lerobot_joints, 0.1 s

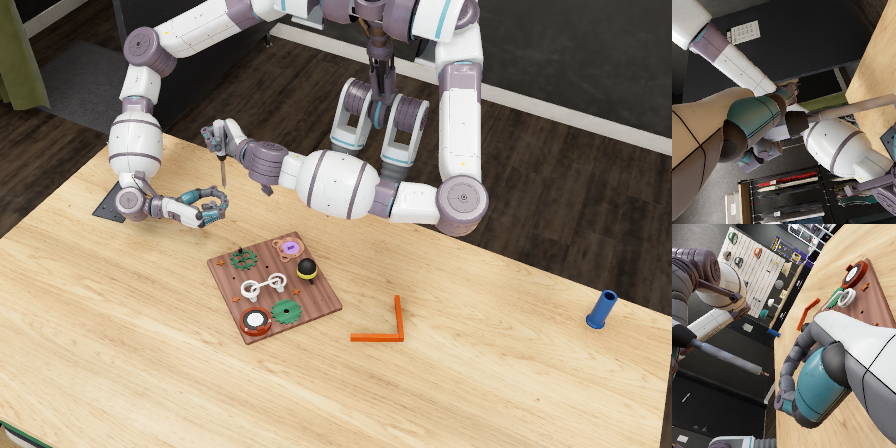R joints 60 55 -74 82 -21 83 157, 478 -213 884, -84 54 7, 54 84 -8, 0, tips 25 50 133, 28 65 135, 9 55 84. L joints 82 26 -80 110 -51 31 43, 504 -276 1062, 31 -90 -30, 92 36 -15, 0, tips 83 -118 98, 31 -41 81, 7 -45 72. Torso joints 502. Base. Camera 1550 543 2149, -64 -26 -72, -43 90 5
{"right_j1.pos": 59.5, "right_j2.pos": 55.2, "right_j3.pos": -73.6, "right_j4.pos": 81.5, "right_j5.pos": -20.5, "right_j6.pos": 82.6, "right_j7.pos": 156.7, "right_grip.pos": 0, "right_thumb_x.pos": 24.6, "right_thumb_y.pos": 49.5, "right_thumb_z.pos": 133.2, "right_index_x.pos": 28.2, "right_index_y.pos": 64.5, "right_index_z.pos": 135.4, "right_middle_x.pos": 9.0, "right_middle_y.pos": 54.8, "right_middle_z.pos": 84.4, "left_j1.pos": 81.6, "left_j2.pos": 26.2, "left_j3.pos": -80.4, "left_j4.pos": 110.4, "left_j5.pos": -51.5, "left_j6.pos": 30.7, "left_j7.pos": 43.2, "left_grip.pos": 0, "left_thumb_x.pos": 82.9, "left_thumb_y.pos": -118.3, "left_thumb_z.pos": 97.5, "left_index_x.pos": 31.3, "left_index_y.pos": -41.4, "left_index_z.pos": 80.6, "left_middle_x.pos": 7.0, "left_middle_y.pos": -44.7, "left_middle_z.pos": 72.0, "t1.pos": 502.2, "forward.pos": 0.0, "left.pos": 0.0, "turn_left.pos": 0.0}

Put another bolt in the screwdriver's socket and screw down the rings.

{"right_j1.pos": 59.5, "right_j2.pos": 55.2, "right_j3.pos": -73.6, "right_j4.pos": 81.5, "right_j5.pos": -20.6, "right_j6.pos": 82.6, "right_j7.pos": 156.7, "right_grip.pos": 0, "right_thumb_x.pos": 25.0, "right_thumb_y.pos": 51.3, "right_thumb_z.pos": 132.3, "right_index_x.pos": 28.1, "right_index_y.pos": 62.6, "right_index_z.pos": 134.4, "right_middle_x.pos": 8.9, "right_middle_y.pos": 54.3, "right_middle_z.pos": 85.0, "left_j1.pos": 82.7, "left_j2.pos": 26.3, "left_j3.pos": -81.1, "left_j4.pos": 110.5, "left_j5.pos": -50.5, "left_j6.pos": 30.3, "left_j7.pos": 43.1, "left_grip.pos": 0, "left_thumb_x.pos": 83.9, "left_thumb_y.pos": -118.0, "left_thumb_z.pos": 98.0, "left_index_x.pos": 31.3, "left_index_y.pos": -44.3, "left_index_z.pos": 77.8, "left_middle_x.pos": 7.6, "left_middle_y.pos": -48.6, "left_middle_z.pos": 68.7, "t1.pos": 502.4, "forward.pos": 0.0, "left.pos": 0.0, "turn_left.pos": 0.0}
